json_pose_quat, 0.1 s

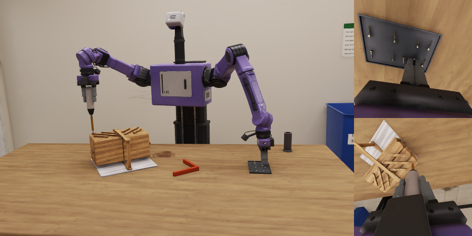R 567 -276 1083, 0 0 -100, 26 -97 0, 35. L 368 549 776, -2 7 -100, -96 -28 0, 5. Base. Camera 1859 765 1324, -89 -39 -21, -40 92 -4
{"right": {"position": [0.567, -0.276, 1.083], "rotation": [0.000, 0.992, 0.130, 0.002], "gripper": 0.035}, "left": {"position": [0.368, 0.549, 0.776], "rotation": [0.021, -0.800, 0.599, 0.026], "gripper": 0.005}, "base": [0.000, 0.000, 0.000]}

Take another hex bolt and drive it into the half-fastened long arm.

{"right": {"position": [0.567, -0.276, 1.084], "gripper": 0.001}, "left": {"position": [0.368, 0.549, 0.774], "rotation": [0.005, -0.801, 0.599, 0.006], "gripper": 0.007}}
